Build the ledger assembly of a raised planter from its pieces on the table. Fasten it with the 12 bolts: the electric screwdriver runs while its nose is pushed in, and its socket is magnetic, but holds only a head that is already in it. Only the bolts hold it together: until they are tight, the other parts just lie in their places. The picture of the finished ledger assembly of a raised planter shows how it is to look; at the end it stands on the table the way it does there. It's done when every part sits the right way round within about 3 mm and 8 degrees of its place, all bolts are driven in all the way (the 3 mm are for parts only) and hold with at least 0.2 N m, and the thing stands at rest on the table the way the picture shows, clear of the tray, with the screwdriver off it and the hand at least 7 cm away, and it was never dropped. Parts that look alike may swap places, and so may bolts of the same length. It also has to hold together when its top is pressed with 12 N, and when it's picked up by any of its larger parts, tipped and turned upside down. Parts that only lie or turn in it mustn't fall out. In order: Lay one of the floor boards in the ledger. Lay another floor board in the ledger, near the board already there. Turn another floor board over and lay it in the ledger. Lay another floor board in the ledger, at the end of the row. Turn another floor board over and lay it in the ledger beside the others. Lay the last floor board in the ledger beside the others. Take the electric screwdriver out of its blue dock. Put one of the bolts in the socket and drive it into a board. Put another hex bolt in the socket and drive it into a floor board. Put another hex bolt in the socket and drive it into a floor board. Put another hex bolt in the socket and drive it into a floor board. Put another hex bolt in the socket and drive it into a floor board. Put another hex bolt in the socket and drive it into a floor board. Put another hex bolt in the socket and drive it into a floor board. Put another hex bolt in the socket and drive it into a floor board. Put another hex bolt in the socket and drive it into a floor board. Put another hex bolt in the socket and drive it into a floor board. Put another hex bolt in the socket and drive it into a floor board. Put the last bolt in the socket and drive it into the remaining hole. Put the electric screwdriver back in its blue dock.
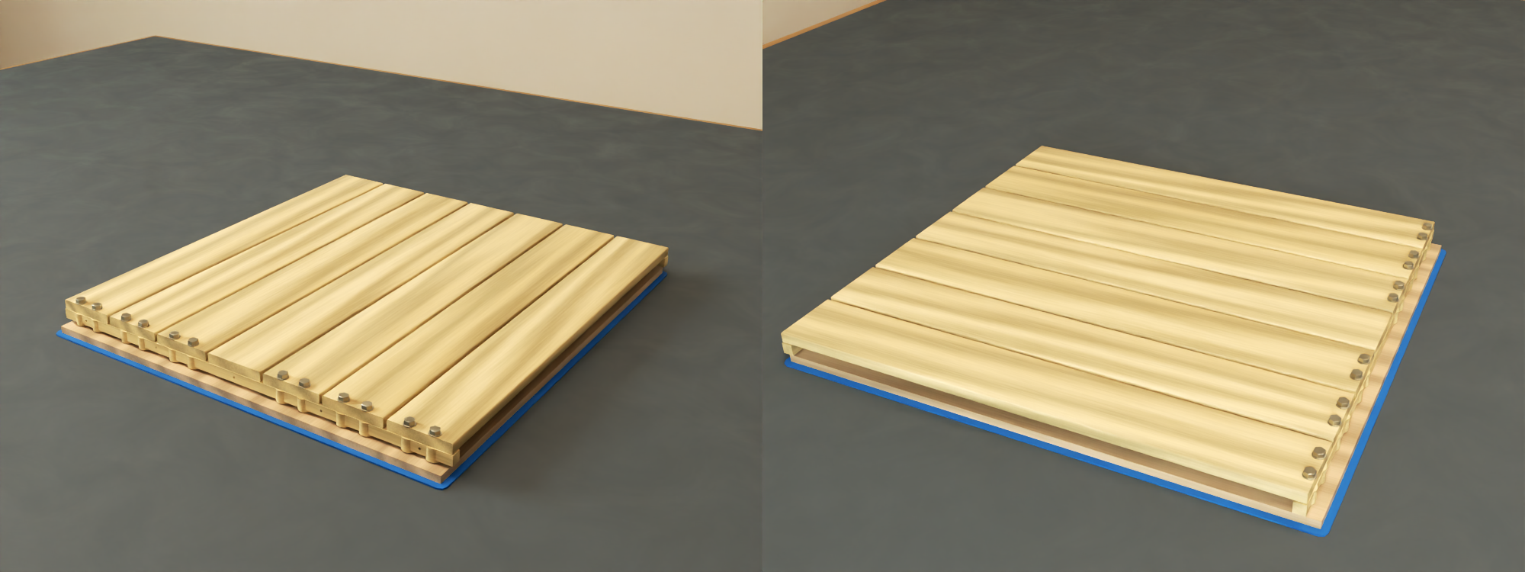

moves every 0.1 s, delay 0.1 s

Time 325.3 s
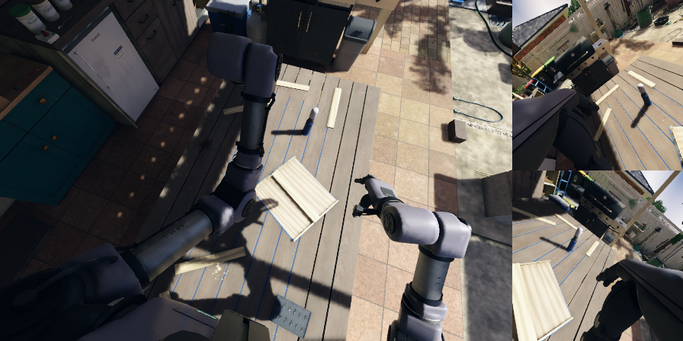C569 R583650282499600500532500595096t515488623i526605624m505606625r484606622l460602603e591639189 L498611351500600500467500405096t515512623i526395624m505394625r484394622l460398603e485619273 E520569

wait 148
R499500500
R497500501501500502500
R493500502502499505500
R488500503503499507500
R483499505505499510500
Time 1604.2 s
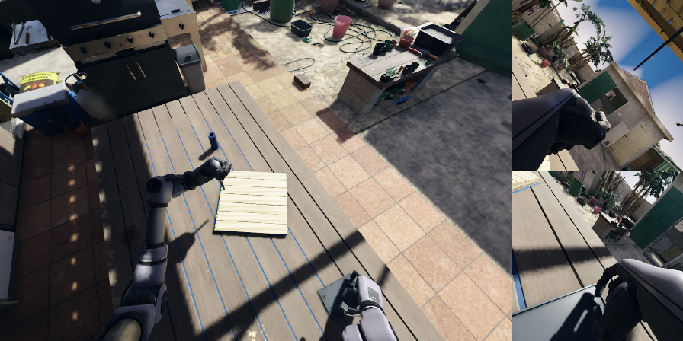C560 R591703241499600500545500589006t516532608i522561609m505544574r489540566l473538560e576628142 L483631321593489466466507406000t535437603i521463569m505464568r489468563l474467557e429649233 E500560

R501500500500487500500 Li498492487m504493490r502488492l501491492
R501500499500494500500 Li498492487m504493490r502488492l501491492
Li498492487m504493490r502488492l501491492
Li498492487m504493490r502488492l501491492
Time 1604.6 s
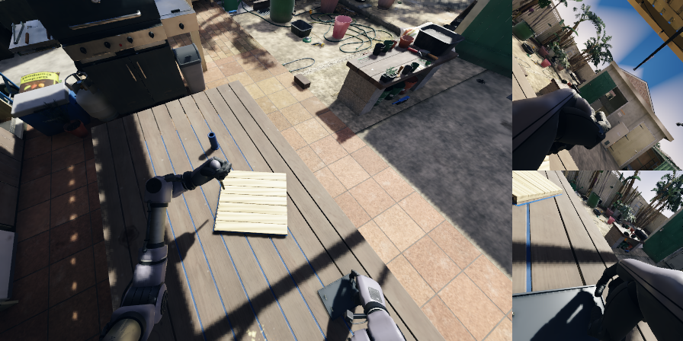C560 R591703241500600500534500594006t516532609i522561609m505544574r489540566l473538560e582626142 L483631321593489466466507406000t535437603i521463569m505464568r489468563l474467557e429649233 E500560

Li498492487m504493490r502488492l501491492
Li498492487m504493490r502488492l501491492
Li498492487m504493490r502488492l501491492
Li498492487m504493490r502488492l501491492
Li498492487m504493490r502488493l501491492
Li498492487m504493490r502488493l501491491
Li498492487m504493490r502488492l501491491
Li498492487m504493490r502488492l501491491
Li498492487m504493490r502488492l501491492
Li498492487m504493490r502488492l501491492
Li498492487m504493490r502488492l501491492
R501502502500498500500 Li498492487m504493490r502488492l501491492
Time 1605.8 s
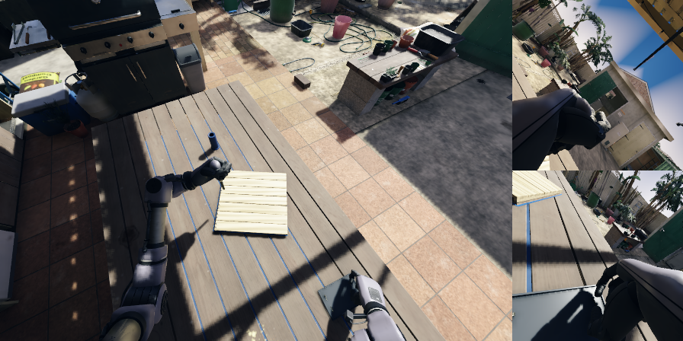C560 R591703241500600500534500594006t516532609i522561609m505544574r489540566l473538560e582626142 L483631321593489466466507406000t535437603i521463569m505464568r489468563l474467557e429649233 E500560

R504504505500496500500 Li498492488m504492490r502488493l501491492
R505503506500495500500 Li498492488m504492490r502488493l501491492
R503501503 Li498492487m504493490r502488493l501491492
Li498493487m504493490r502488492l501491492
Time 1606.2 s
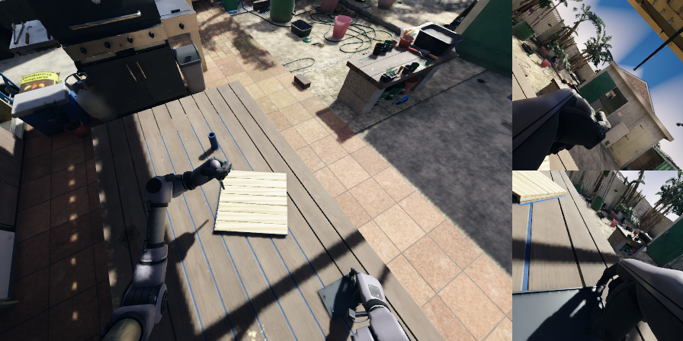C560 R592704242500600500529500596006t516532609i522561609m505544574r489540566l473538560e585626143 L483631321593489466466507406000t535437603i521463569m505464568r489468563l474467557e429649233 E500560

Li498493487m504493490r502488492l501491492
Li498492487m504493490r502488492l501491492
Li498492487m504493490r502488492l501491492
R500502500 Li498492487m504493490r502488492l501491492
R500504500 Li498492487m504493490r502488492l501491492
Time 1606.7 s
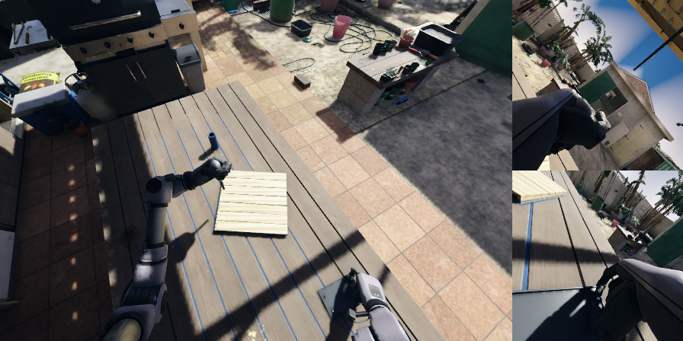C560 R592705242500600500529500596006t516532609i522561609m505544574r489540566l473538560e586626143 L483631321593489466466507406000t535437603i521463569m505464568r489468563l474467557e429649233 E500560

R500505500 Li498492488m504492490r502488492l501491492
R500505500 Li498492488m504492490r502488493l501491492
R500504500 Li498492487m504493490r502488493l501491492
R500500500 Li498492487m504493490r502488492l501491492
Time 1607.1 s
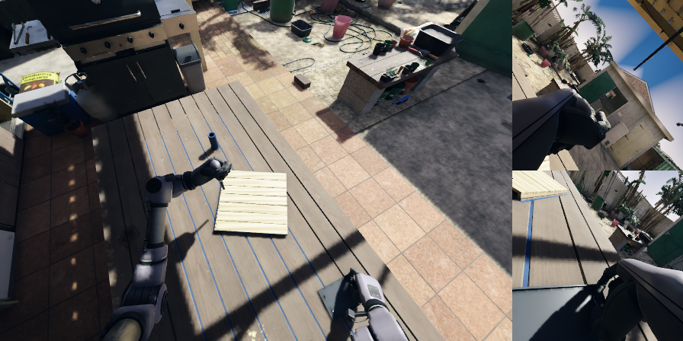C560 R592706242500600500529500596006t516532608i522561609m505544574r489540566l473538560e585627144 L483631321593489466466507406000t535437603i521463569m505464568r489468563l474467557e429649233 E500560

Li498492487m504493490r502488492l501491492
Ri500500501 Li498492487m504493490r502488492l501491492
Li498492487m504493490r502488492l501491492
Li498492487m504493490r502488492l501491492
Li498492487m504492490r502488492l501491492
Li498492487m504492490r502488493l501491492
Ri500499500 Li498492487m504493490r502488493l501491492
R500501501t500503499i500497499m500500499r500500499l500500499 Li498492487m504493490r502488493l501491492
R500502501t501506497i500494497m500500497r500500497l500500497 Li498492487m504493490r502488492l501491492
Li498492487m504493490r502488492l501491492
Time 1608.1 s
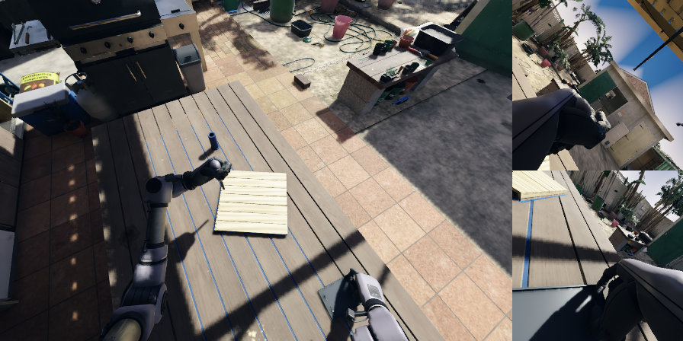C560 R592706243500600500529500596004t516533608i522559609m505544574r489540566l473538559e585627144 L483631321593489466466507406000t535437603i521463569m505464568r489468563l474467557e429649233 E500560

Rt501505498i500496498m500500497r500500497 Li498492487m504493490r502488492l501491492
Rt499498502i500503502m500500503r500500502l500500502 Li498492487m504493490r502488492l501491492
R500501500t499498503i500501503m500500503 Li498492487m504493490r502488492l501491492
Rt499498502i500501502 Li498492487m504492490r502488492l501491492
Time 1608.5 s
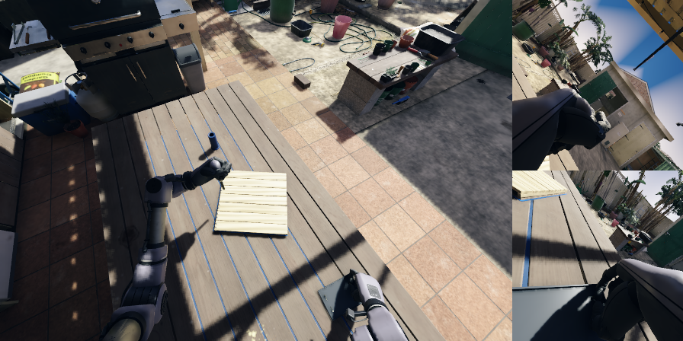C560 R592707242500600500529500596000t516537607i522556608m505544572r489540564l473537558e585627144 L483631321593489466466507406000t535437603i521463569m505464568r489468563l474467557e429649233 E500560

R500502500t500502500i500497500m500500499r500500499l500500499 Li498492487m504492490r502488492l501491492
Rt500504498i499495498m500500497r500500497l500500497 Li498492487m504493490r502488492l501491492
Li498492487m504493490r502488493l501491492
Rt501504499m500500497r500500497l500500498 Li498492488m504493490r502488493l501491492
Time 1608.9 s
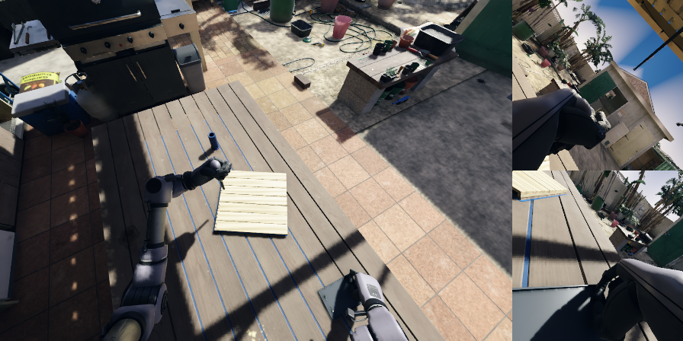C560 R592707243499600500529500596000t516539606i521552607m505544572r489540564l473538557e584627144 L483631321593489466466507406000t535437603i521463569m505464568r489468563l474467557e429649233 E500560

Rm500500497r500500497l500500498 Li498492488m504492490r502488493l501491492
R500502499i500497499m500500497l500500498 Li498492487m504493490r502488492l501491492
Rm500500497r500500497l500500498 Li498493487m504493490r502488492l501491492
Rm500500497r500501497l500501498 Li498493487m504493490r502488492l501491492
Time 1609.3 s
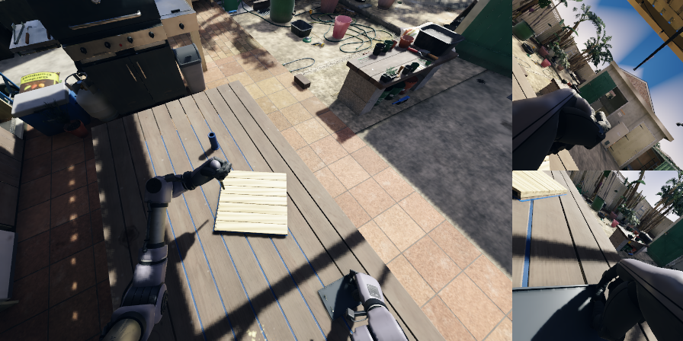C560 R592707243499600500529500596000t516540606i521552608m505544568r489540560l473538555e584627144 L483631321593489466466507406000t535437603i521463569m505464568r489468563l474467557e429649233 E500560

Rm500500497l500501498 Li498492487m504493490r502488492l501491492
Rm500500497r500501498l500501498 Li498492487m504492490r502488492l501491492
Rm500500497r500501498l500501498 Li498492487m504492490r502488492l501491492
Rm500501498 Li498492487m504493490r502488492l501491492
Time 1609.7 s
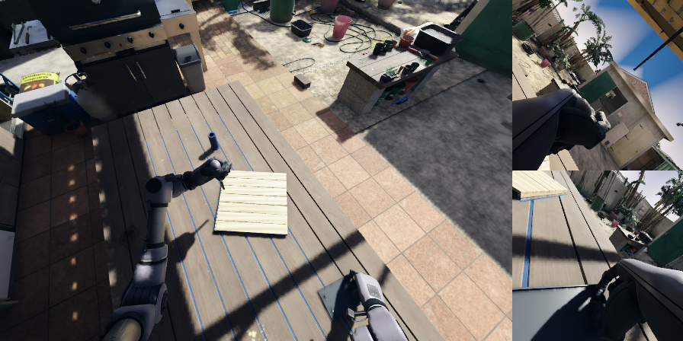C560 R592707243499600500529500596000t516540607i521552608m505544565r488541557l473539552e584627144 L483631321593489466466507406000t535437603i521463569m505464568r489468563l474467557e429649233 E500560

R500498500m500501498r500501499l500501499 Li498492487m504493490r502488492l501491492
R500493499l500501499 Li498492487m504493490r502488492l501491492
R500490500t500504499i499496498 Li498492488m504492490r502488493l501491492
R500490500 Li498492488m504492490r502488493l501491492
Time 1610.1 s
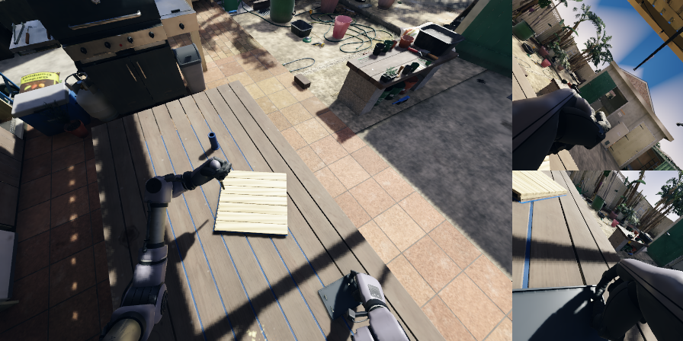C560 R592705242500600500529500596000t516540607i521552608m505545562r488542556l472540551e585627144 L483631321593489466466507406000t535437603i521463569m505464568r489468563l474467557e429649233 E500560

R500494500 Li498492487m504493490r502488493l501491492
Rt501502500i500497499m500500501l500500501 Li498493487m504493490r502488492l501491492
Rm500500502r500500501l500500502 Li498493487m504493490r502488492l501491492
Rm500499503r500500502l500499502 Li498492487m504493490r502488492l501491492
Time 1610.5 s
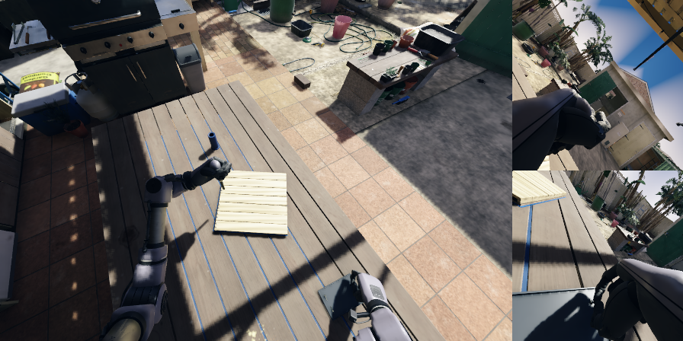C560 R592703242500600500529500596000t515540607i521552609m505545563r488543556l472540551e587625143 L483631321593489466466507406000t535437603i521463569m505464568r489468563l474467557e429649233 E500560

Rt501503499i500496498r500499502 Li498492487m504493490r502488492l501491493
Rr500499502l500499501 Li498492487m504493490r502488492l501491493
Rm500500501 Li498492487m504493490r502488492l501491492
Li498492487m504493490r502488492l501491492
Li498492487m504493490r502488492l501491492
Li498492487m504493490r502488492l501491492
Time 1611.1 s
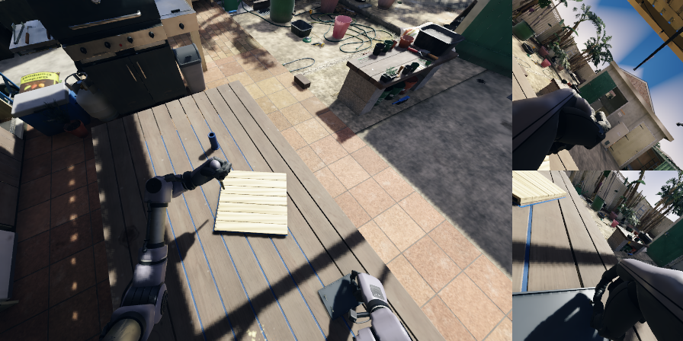C560 R592703242500600500529500596000t515540608i521552609m505544566r488542559l473539553e587625143 L483631321593489466466507406000t535437603i521463569m505464568r489468563l474467557e429649233 E500560

Li498492487m504493490r502488492l501491492
Li498492487m504493490r502488492l501491492
Li498492487m504493490r502488492l501491492
Li498492487m504493490r502488492l501491492
Li498492487m504493490r502488492l501491492
Li498492487m504493490r502488492l501491492
Li498492487m504493490r502488492l501491492
Li498492487m504493490r502488492l501491492
Li498492487m504493490r502488492l501491492
Li498492487m504493490r502488492l501491492
Ri500496497 Li498492487m504493490r502488492l501491492
Li498492487m504493490r502488492l501491492
Li498492487m504493490r502488492l501491492
Li498492488m504493490r502488492l501491492
Li498492488m504493490r502488492l501491492
Li498492487m504493490r502488492l501491492
Li498492487m504493490r502488492l501492491
Li498492487m504493490r502488492l501492491
Li498492487m504493490r502488492l501491492
Li498492487m504492490r502488493l501491492
Li498492487m504492490r502488493l501491492
Li498492487m504493490r502488492l501491492
Li497492487m504493490r502488492l501491492
Li497492487m504493490r502488492l501491492
Li497492487m504492490r502488492l501491492
Li497492487m504492490r502488492l501491492
Li497492487m504492490r502488493l501491492
Li497492487m504493490r502488493l501491492
Li497492487m504493490r502488493l501491492
Li497492487m504493490r502488492l501491492
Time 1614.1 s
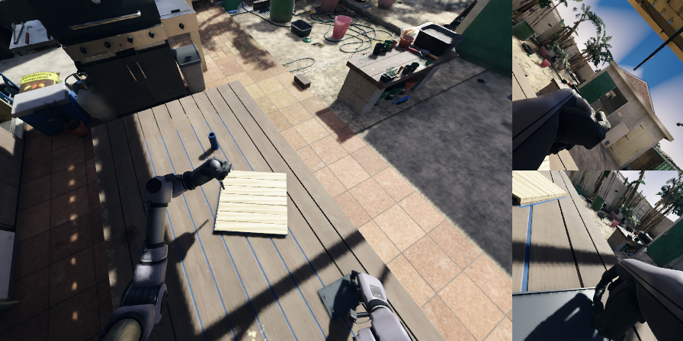C560 R592703242500600500529500596000t515540608i521552609m505544566r488542559l473539553e587625143 L483631321593489466466507406000t535437603i521463569m505464568r489468563l474467557e429649233 E500560

Li497492487m504492490r502488492l501491492
Li497492487m504492490r502488492l501491492
Li497492487m504493490r502488492l501491492
Li497492487m504493490r502488492l501491492
Li497492487m504493490r502488492l501491492
Li497492487m504492490r502488492l501491492
Li497492487m504492490r502488493l501491492
Li497492487m504492490r502488493l501491492
Li497492487m504493490r502488493l501491492
Li497492487m504493490r502488492l501491492
Li497492487m504493490r502488492l501491492
Li497492487m504492490r502488492l501491492
Li497492487m504492490r502488492l501491492
Li497492487m504493490r502488492l501491492
Li497492487m504493490r502488492l501491492
Li497492487m504493490r502488492l501491492
Li497492487m504492490r502488493l501491492
Li497492487m504492490r502488493l501491492
Li497492487m504493490r502488493l501491492
Rt501502500 Li497492487m504493490r502488492l501491492
Li497492487m504493490r502488492l501491492
Li497492487m504492490r502488492l501491492
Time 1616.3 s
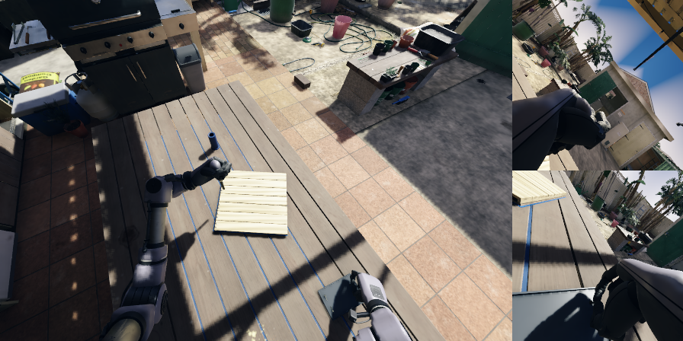C560 R592703242500600500529500596000t515540608i521552609m505544566r488542559l473539553e587625143 L483631321593489466466507406000t535437603i521463569m505464568r489468563l474467557e429649233 E500560

Li497492487m504492490r502488492l501491492
R499494501 L503494503499501500500i497492487m504493490r502488492l501491492
R498482502500500501500 L511482509496504500500i497492487m504493490r502488492l501491492
R495472507499500503500 L518469515494506500500i497492487m504493490r502488492l501491492
